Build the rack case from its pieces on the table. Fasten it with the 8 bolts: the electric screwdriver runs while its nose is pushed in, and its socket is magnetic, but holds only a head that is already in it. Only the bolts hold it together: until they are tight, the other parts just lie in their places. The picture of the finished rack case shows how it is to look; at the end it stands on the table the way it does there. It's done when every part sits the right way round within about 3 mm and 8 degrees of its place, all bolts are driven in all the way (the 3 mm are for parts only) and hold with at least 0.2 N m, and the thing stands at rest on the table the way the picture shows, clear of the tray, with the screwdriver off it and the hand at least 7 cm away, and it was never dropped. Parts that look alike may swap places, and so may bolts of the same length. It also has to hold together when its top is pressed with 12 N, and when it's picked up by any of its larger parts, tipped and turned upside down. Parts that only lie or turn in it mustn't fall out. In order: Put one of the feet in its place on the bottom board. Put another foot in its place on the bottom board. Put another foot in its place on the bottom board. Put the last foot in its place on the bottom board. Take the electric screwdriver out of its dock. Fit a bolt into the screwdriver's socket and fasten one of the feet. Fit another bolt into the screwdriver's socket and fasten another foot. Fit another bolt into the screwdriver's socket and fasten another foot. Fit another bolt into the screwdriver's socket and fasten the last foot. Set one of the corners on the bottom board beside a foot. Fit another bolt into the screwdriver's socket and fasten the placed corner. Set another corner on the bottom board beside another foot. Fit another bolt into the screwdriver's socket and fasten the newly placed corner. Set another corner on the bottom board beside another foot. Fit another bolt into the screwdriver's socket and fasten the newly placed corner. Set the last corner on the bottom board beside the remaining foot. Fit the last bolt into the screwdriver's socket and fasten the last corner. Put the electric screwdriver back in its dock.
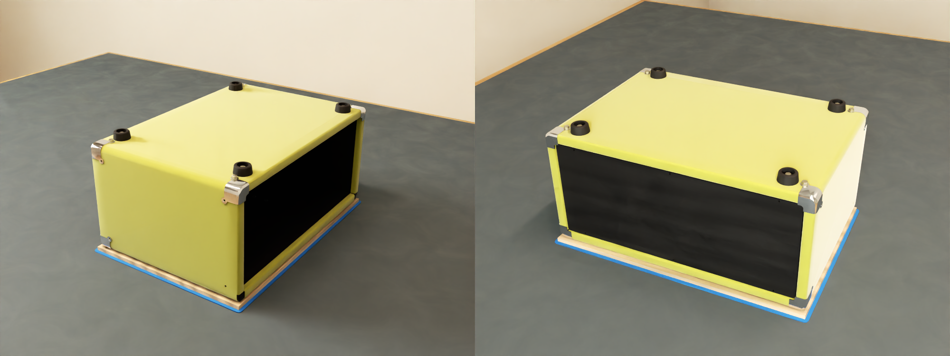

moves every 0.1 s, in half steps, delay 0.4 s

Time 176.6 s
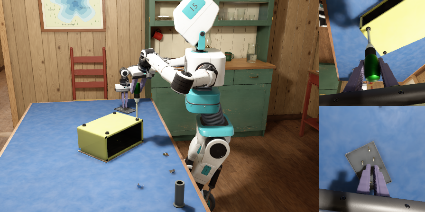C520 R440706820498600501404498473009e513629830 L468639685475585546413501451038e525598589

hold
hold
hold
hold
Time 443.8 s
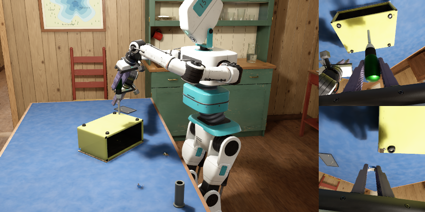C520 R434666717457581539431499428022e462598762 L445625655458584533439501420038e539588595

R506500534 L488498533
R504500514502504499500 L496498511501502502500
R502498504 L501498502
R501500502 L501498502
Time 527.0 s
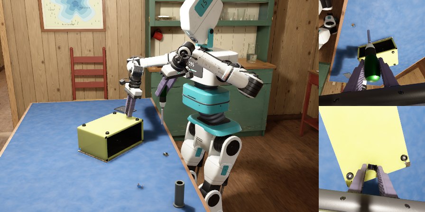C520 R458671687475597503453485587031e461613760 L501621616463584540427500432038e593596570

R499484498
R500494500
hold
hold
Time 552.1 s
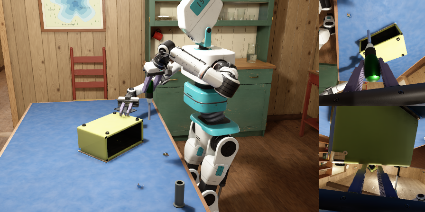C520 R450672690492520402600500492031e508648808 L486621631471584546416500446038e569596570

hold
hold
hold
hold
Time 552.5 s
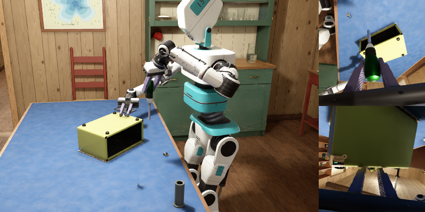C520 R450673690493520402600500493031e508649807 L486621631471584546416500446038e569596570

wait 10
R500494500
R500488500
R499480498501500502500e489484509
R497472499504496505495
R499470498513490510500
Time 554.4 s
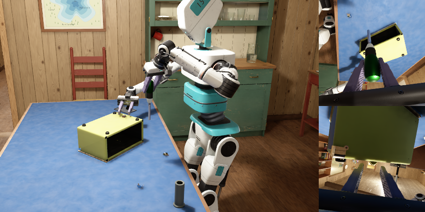C520 R449668689495523403600502495047e504643809 L486621631471584546416500446038e569596570

R497498499535458531495
R498498501533454527495
R496496502533452525495
R498496501530450524495e445458428
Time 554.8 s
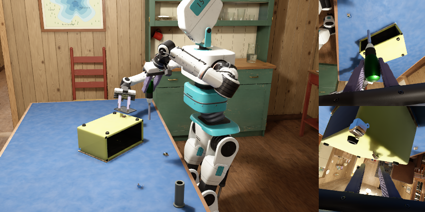C520 R449664688509544410596520519036e493635804 L486621631471584546416500446038e569596570

R499496503527448521497
R500498504526446519500
R500500504524446516500
R498502505523444512500
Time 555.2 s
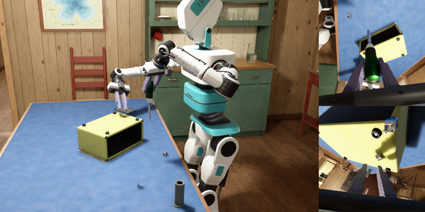C520 R449663687526567431577529557026e480627790 L486621631471584546416500446038e569596570

R498506505522442510500
R498508505520446506500
R498510505517454504500
R498510505512464502500
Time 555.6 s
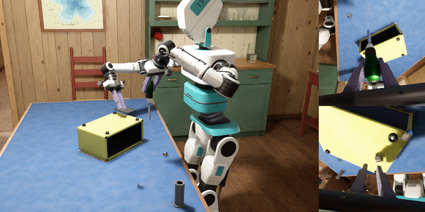C520 R449663688539582458543524587025e472619770 L486621631471584546416500446038e569596570

R500508504507476501500
R499506503503488503500
hold
hold
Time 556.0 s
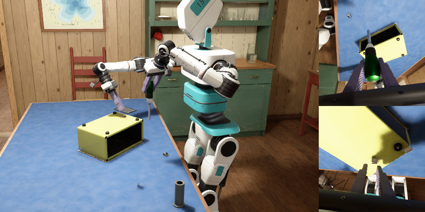C520 R448665689547587486506512599025e471612748 L486621631471584546416500446038e569596570

hold
hold
hold
hold
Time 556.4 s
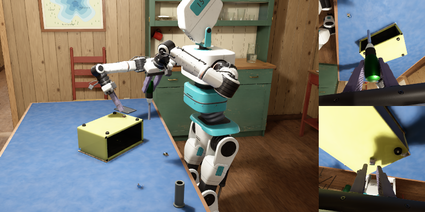C520 R448666689547588492497510599025e471612746 L486621631471584546416500446038e569596570

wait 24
R503502501
R504506500502502499500
R508512499502504499500
R509516496500504500500
R509518496500504500500
R512518497500504500500
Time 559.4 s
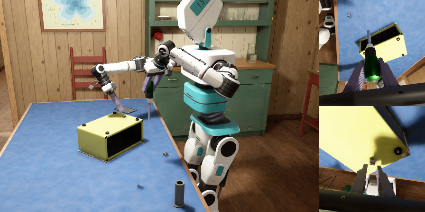C520 R449667689547588492498510600025e471612746 L486621631471584546416500446038e569596570

R510516498
R506512499500502500500e500502511
R504508500
R504504498
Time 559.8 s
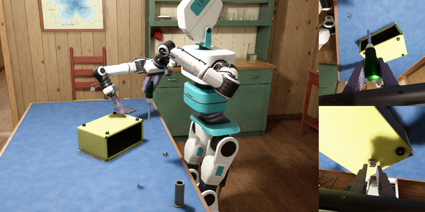C520 R451670688547588492501509600025e471614748 L486621631471584546416500446038e569596570

hold
hold
hold
hold
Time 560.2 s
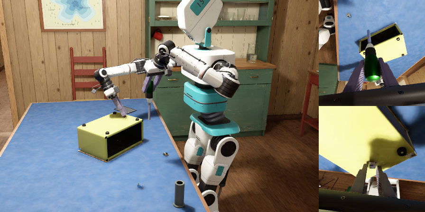C520 R452672688547588491502509600025e471616750 L486621631471584546416500446038e569596570

hold
R500500500500500500493
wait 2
R501500502500500500493
hold
R500500500500500500493
R500500500500500500504
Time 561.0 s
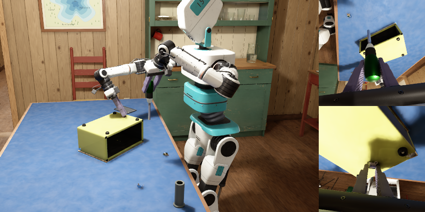C520 R452672688547588491502509600019e471616750 L486621631471584546416500446038e569596570

hold
hold
hold
hold
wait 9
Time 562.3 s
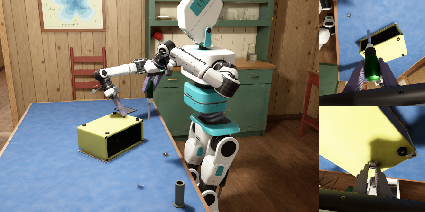C520 R452672688547588491502509600018e471616750 L486621631471584546416500446038e569596570

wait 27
R500498500
R500494500
R500486500
R504480500498498501500
R511476500496496506500
R523478499495488513500
R539484499492480521500
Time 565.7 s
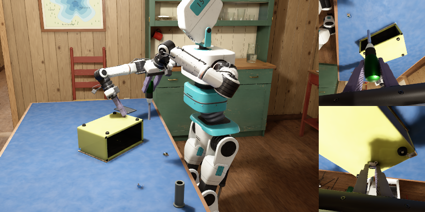C520 R452672688547588491502509600018e471615750 L486621631471584546416500446038e569596570

R553492497489472529500
R566498497486464539500
R571504498488460542500e502498549
R567506495492456543500
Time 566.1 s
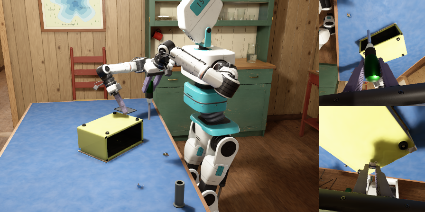C520 R456667688540591491494512599018e471615758 L486621631471584546416500446038e569596570

R560506492496456541500
R552512490499456542500
R541518489502458540500
R528520488504462535500
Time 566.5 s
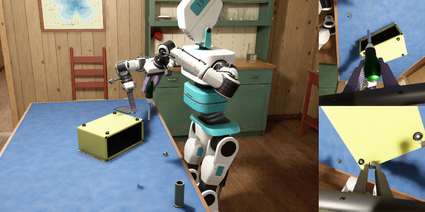C520 R469667688517598490468515594018e471616768 L486621631471584546416500446038e569596570

R517520488504470529500
R509518492502480521500
R504512494503488512500
hold
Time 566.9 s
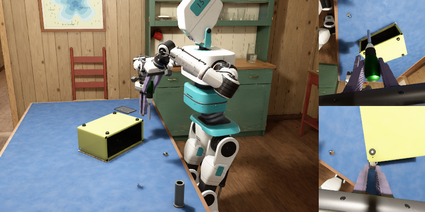C520 R481670686488599490436500577018e471614766 L486621631471584546416500446038e569596570

R500502500500500500500
hold
hold
hold
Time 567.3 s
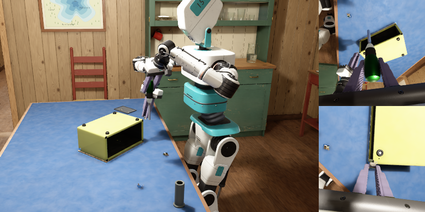C520 R483674684473596489425486565018e470614761 L486621631471584546416500446038e569596570

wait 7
R498500501
R496502500
R494504501
R491506500
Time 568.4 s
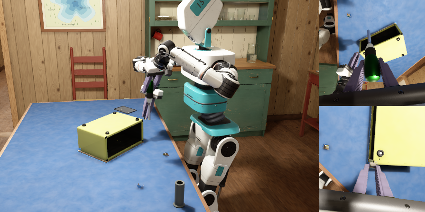C520 R483674684473596489425487565018e470615761 L486621631471584546416500446038e569596570

R489508500
R489508500499500503500
R491508500
R496506500
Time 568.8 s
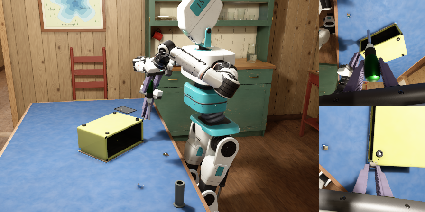C520 R482675684473596489425487565018e470615761 L486621631471584546416500446038e569596570

R497504499
hold
R500502500
hold
